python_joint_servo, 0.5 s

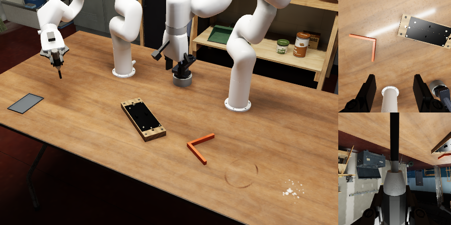R joints -23 -15 -18 146 61 68 56, 438 -420 229, 55 65 -52, -75 66 3, 30. L joints 48 -22 -19 120 -6 79 10, 403 169 330, 1 -2 -100, -36 -93 1, 60. Camera 1548 773 1049, -71 -39 -58, -48 88 0
right.servo_j([-0.401, -0.265, -0.320, 2.549, 1.072, 1.181, 0.982])
right.gripper.move(0.030)
left.servo_j([0.834, -0.375, -0.330, 2.103, -0.111, 1.380, 0.181])
left.gripper.move(0.060)

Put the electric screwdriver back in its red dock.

right.servo_j([-0.554, -0.298, -0.464, 2.537, 1.027, 1.127, 0.984])
right.gripper.move(0.000)
left.servo_j([0.723, -0.484, -0.386, 2.225, -0.179, 1.377, 0.183])
